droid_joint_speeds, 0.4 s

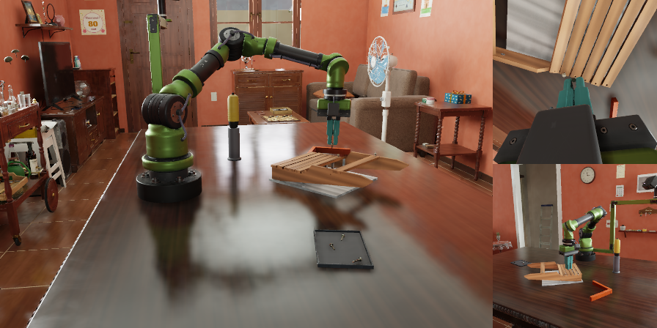R joints -50 56 -63 79 -106 -90 -56, 482 122 96, -2 -5 -100, -93 36 1, 6. Camera 73 -1130 382, 11 96 -27, 99 -12 -2

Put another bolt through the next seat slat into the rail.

[-0.01, 0.07, 0.02, -0.02, 0.01, 0.07, 0.01, 1.00]
